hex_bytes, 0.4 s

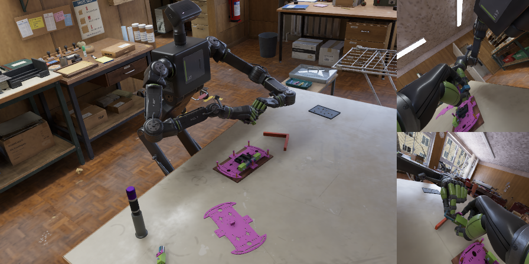R 188 861 1497, 52 81 27, 85 -51 -10, 20, tips 15 23 124, 15 72 126, 6 43 74, -10 40 66, -21 39 59. L 195 854 1535, -69 62 -37, 57 79 24, 7, tips 16 -30 124, 16 -60 125, 7 -45 63, -10 -43 56, -22 -42 51. Base. Camera 1759, -5 52 85, 100 9 0

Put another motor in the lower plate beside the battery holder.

800800800800800800E0480283F8008027AD801800800800800800800800800800800800800800800800FFF7F17F37FF800800800800800800800800800800800800800800800
